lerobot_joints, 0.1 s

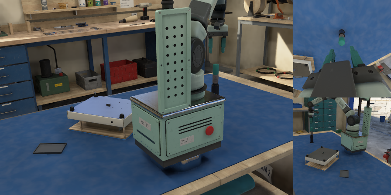R joints 66 42 21 79 -16 62 -9, 336 -484 281, 0 0 -100, -55 -83 0, 50. Camera -847 588 608, 82 -46 -34, -50 -86 -5
{"j1.pos": 66.4, "j2.pos": 42.2, "j3.pos": 21.3, "j4.pos": 79.3, "j5.pos": -15.8, "j6.pos": 61.7, "j7.pos": -9.2, "grip.pos": 53}

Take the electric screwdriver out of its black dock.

{"j1.pos": 66.4, "j2.pos": 42.3, "j3.pos": 21.2, "j4.pos": 79.4, "j5.pos": -15.8, "j6.pos": 61.6, "j7.pos": -9.2, "grip.pos": 53}
